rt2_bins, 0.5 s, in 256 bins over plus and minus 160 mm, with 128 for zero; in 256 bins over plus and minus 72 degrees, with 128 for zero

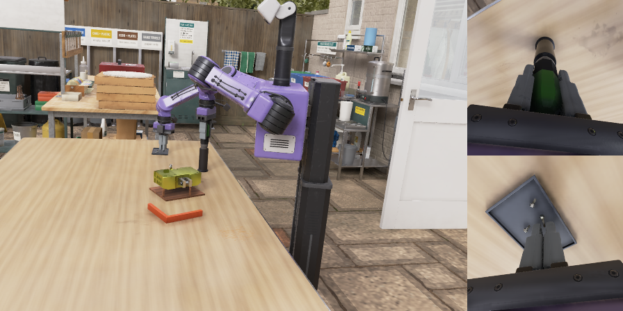R 577 -415 786, 1 5 -100, -98 21 0, 6. L 344 -170 919, 0 0 -100, 32 95 0, 32. Base. Camera 132 1656 1320, 4 -97 -25, -100 -6 7

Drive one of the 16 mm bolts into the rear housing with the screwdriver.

0 128 128 120 128 128 128 233 128 128 128 128 128 128 195 128 128 128
